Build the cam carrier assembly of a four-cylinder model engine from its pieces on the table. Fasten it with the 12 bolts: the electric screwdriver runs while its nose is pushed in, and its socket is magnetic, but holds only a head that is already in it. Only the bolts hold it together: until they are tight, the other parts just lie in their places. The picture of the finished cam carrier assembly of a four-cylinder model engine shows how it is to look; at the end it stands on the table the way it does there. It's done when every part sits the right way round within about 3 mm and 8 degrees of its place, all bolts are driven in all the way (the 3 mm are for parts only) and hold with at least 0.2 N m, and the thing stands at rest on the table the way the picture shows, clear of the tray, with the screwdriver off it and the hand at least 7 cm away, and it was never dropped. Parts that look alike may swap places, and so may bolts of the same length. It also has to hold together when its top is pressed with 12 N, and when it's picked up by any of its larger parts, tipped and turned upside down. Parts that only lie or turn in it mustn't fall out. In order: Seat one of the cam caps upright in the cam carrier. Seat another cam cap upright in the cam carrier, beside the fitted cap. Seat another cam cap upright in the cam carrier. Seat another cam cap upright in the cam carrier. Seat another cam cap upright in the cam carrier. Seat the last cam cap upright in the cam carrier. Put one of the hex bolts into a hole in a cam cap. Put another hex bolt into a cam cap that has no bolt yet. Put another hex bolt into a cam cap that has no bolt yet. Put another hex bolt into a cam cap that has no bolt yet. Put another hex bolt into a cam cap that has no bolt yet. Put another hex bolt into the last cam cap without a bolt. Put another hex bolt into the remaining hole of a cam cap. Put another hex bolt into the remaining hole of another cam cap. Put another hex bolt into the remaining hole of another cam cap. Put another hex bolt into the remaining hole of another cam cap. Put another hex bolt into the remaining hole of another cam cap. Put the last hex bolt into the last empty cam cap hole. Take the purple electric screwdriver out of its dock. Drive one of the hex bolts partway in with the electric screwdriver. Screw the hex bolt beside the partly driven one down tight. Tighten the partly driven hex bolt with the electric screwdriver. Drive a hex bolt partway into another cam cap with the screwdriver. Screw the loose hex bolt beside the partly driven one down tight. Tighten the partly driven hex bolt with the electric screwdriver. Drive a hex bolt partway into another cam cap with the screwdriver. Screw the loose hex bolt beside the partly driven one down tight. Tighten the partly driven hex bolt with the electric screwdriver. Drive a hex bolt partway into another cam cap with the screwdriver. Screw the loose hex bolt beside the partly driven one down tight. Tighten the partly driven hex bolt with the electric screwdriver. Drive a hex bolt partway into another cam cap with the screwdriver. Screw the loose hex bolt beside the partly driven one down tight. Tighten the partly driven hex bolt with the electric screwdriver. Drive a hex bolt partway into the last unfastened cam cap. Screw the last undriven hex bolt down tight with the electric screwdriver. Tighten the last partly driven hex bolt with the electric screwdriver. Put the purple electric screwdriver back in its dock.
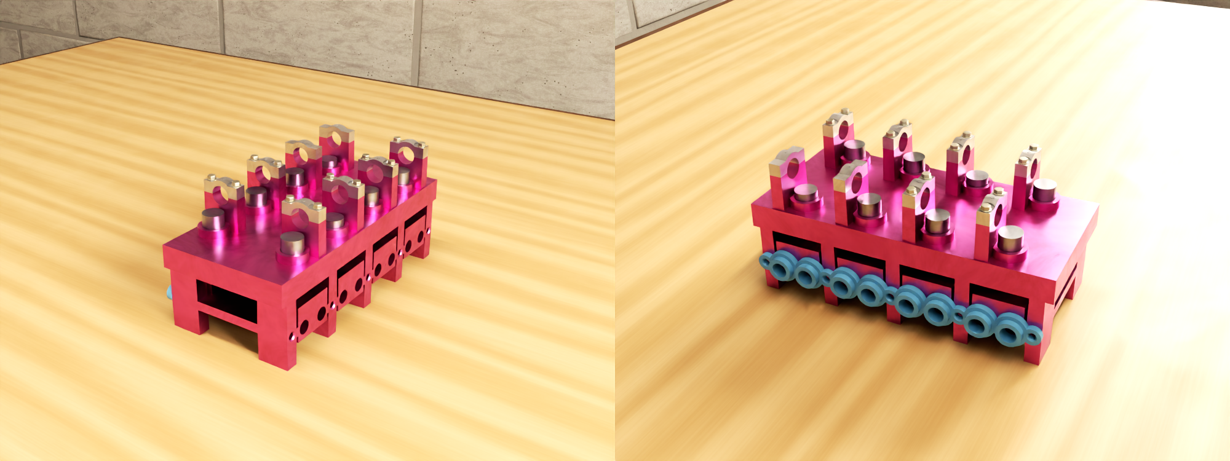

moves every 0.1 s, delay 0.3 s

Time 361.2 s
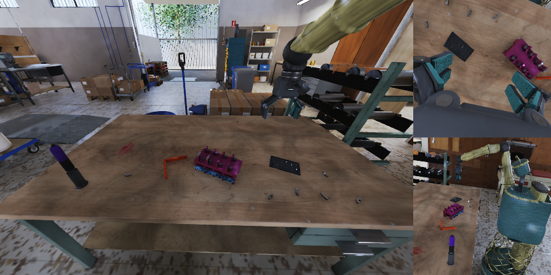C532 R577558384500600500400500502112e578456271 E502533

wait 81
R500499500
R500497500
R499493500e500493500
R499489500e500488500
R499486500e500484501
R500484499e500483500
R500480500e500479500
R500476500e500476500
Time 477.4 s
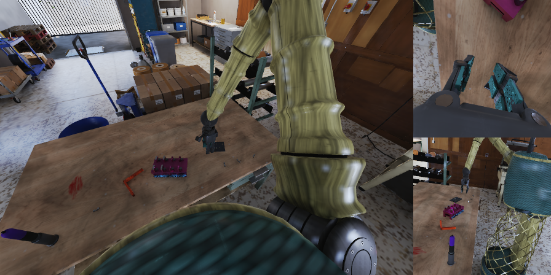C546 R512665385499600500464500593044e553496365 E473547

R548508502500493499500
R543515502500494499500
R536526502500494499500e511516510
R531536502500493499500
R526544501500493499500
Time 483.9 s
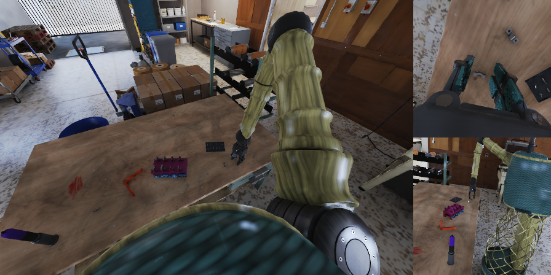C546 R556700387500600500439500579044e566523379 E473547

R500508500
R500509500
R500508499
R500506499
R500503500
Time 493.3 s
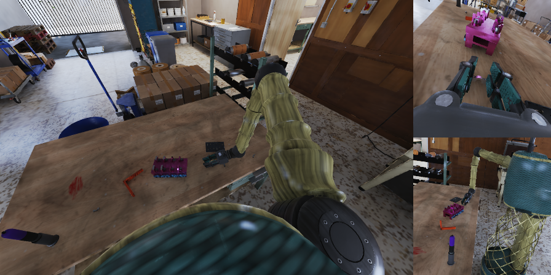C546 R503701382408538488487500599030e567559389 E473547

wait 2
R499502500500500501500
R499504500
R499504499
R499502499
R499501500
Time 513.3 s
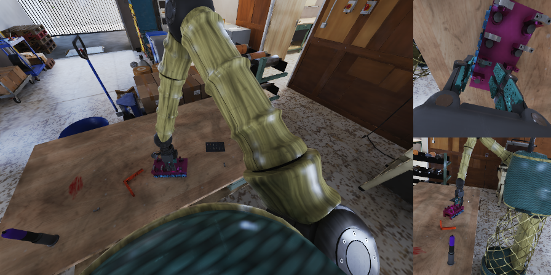C546 R451677364500600499497501600044e497508359 E473547

R536481507
R544489509500499499500
R550495511500499499500
R552499512e536493506
R552499514500499500500e537494506
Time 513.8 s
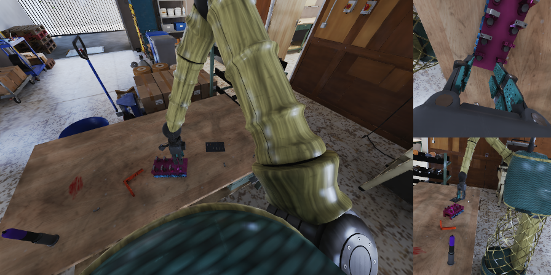C546 R471665368500600500496500600044e514497359 E473547

R553499513500498500500
R553500512e539496505
R553502511500499499500
R549507511500499499500e531502505
R544514509500499499500
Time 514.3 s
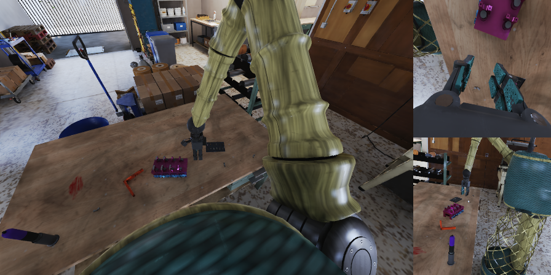C546 R496665374499600500494500600044e535494363 E473547

R538522509500499499500
R531533507500499499500
R526542506e460529516
R521547505501499499500
R517546505501498500500
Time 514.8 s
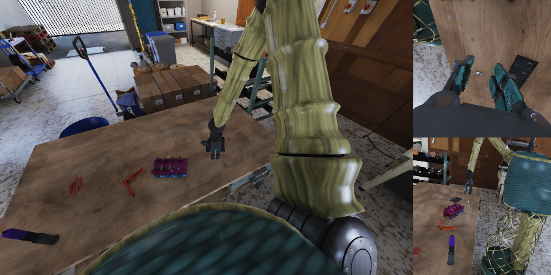C546 R519675379500600499492501600044e545500368 E473547

R514540503
R513531503
R509521502
R504511500
R501504500
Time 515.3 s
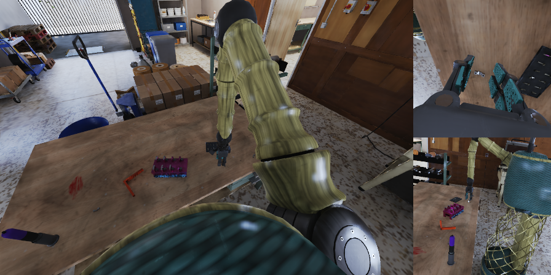C546 R528698382500600499490501599044e519520375 E473547

hold
hold
hold
hold
hold
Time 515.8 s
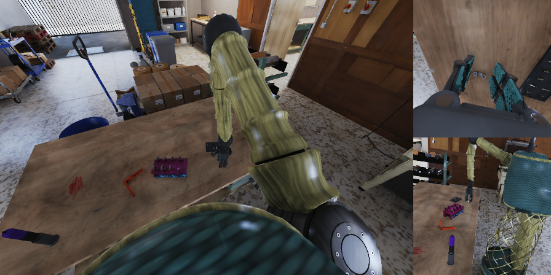C546 R529701382500600500490500600044e514524375 E473547

hold
hold
R500500500
hold
hold
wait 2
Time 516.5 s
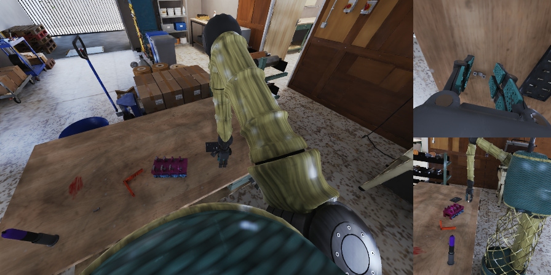C546 R530701382500600500490500600044e514524375 E473547

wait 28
R500502499
R500504499500499500500
R499506500
R499507500
R499509499
R499509499
R499507499
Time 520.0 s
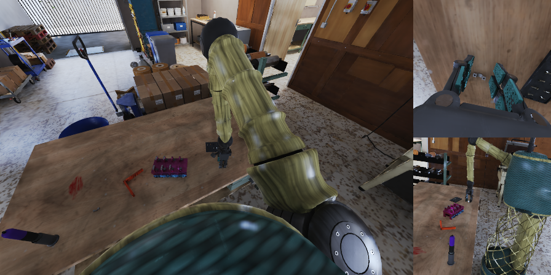C546 R529703382500600500489500599044e512527376 E473547

R499504500
R500502500
R500501499
R500501499500500500489
hold
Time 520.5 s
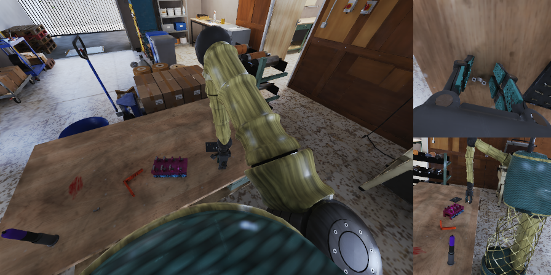C546 R529707382500600500489500599044e508530376 E473547

hold
hold
R500499500500500500494
hold
hold
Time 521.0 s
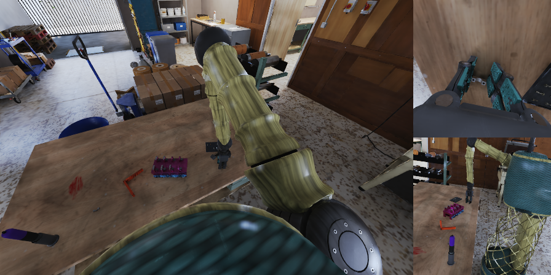C546 R529707382500600500489500599033e508531376 E473547

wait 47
R499499500
R498497500500499502500
R496495499499497507500
R494493497498494513500
R492493498497492519500e555494512
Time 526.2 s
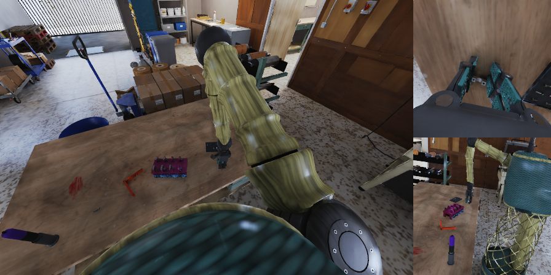C546 R529706382499600500489500599031e509530376 E473547

R489493498495490524500e549501511
R487493497493488527500e546509512
R485494497491486530500
R485495498488485533500e537533515
R486497499485484534500
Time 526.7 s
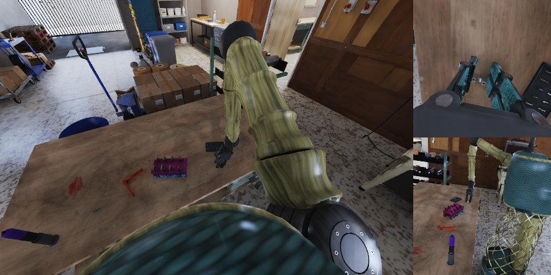C546 R523703381465593490473500596031e532529382 E473547

R486498500484485532500
R487499501484487528500e528552512
R490500501486489522500
R493500501490492516500
R495500500494496510500
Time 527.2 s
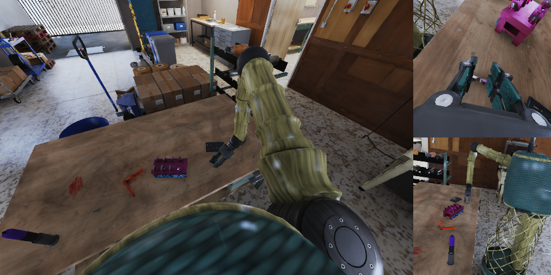C546 R516701380429555456448501585031e548550389 E473547

R497500499497498504500
hold
R499500500500500500500
hold
hold
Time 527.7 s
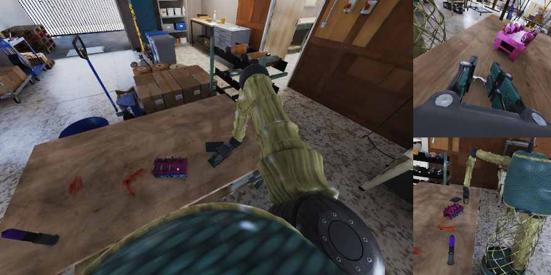C546 R513701381426538445441500580031e551561390 E473547

hold
hold
R499501499
R499503499
R500503499
R500502500
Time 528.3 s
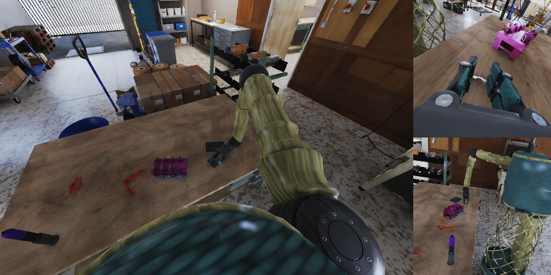C546 R513701381426538445441500581031e551561390 E473547

R500501500
R499501500
R499501500
R499501500
R499501499
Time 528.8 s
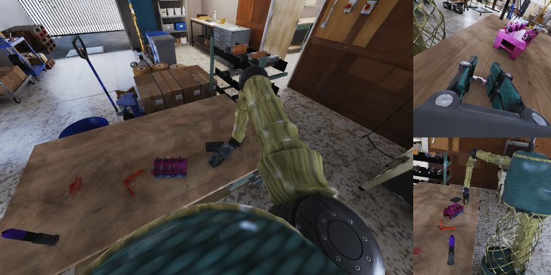C546 R513703381426538445441500581031e551563390 E473547

R499501499
R500501500
R500501500
R500500500
hold
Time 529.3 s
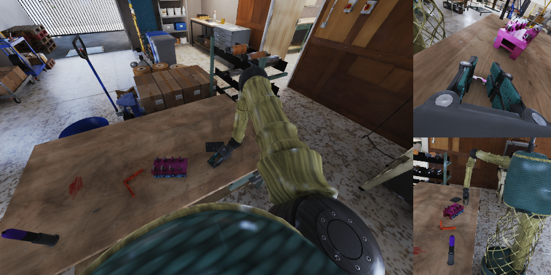C546 R513704381426538445441500580031e551563391 E473547

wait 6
R500500499500500500514
R500500499500500500513
hold
hold
hold
hold
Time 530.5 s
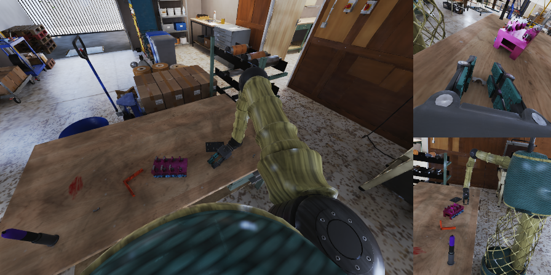C546 R513704381425538445441500581043e551564391 E473547

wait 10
R499499500
R499498499502501497500
R499498498505503493500
R497497498509504487500
R496497497513506482500
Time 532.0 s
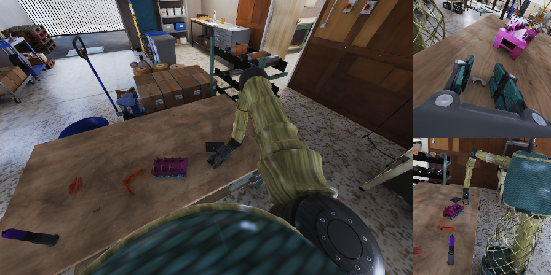C546 R513703381426539446441501581044e551562390 E473547

R494496497516507476500e471448489
R494497496517507471500
R494498498517507468500
R494501498517506467500e448459480
R495504498517503468500e448472481
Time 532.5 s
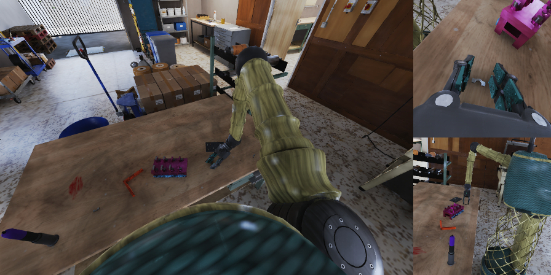C546 R511702379446578470452500588044e540540386 E473547

R495505498515501471500e454484484
R496505498510501478500e452493484
R498505498507500484500
R499505499506500488500e436506478
R498504499504500492500
